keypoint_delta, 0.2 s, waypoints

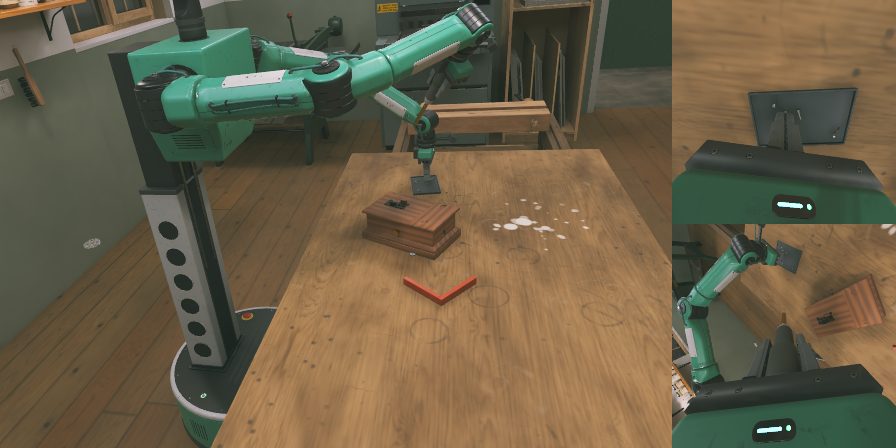R 228 355 1353, -29 78 56, 37 63 -68, 35. L 256 779 1730, 0 100 0, -28 0 -96, 2. Base. Camera 801, -5 48 88, 100 10 0

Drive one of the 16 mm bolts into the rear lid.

R495531506501502496493491511 L490479492505498495505499486 B500500500
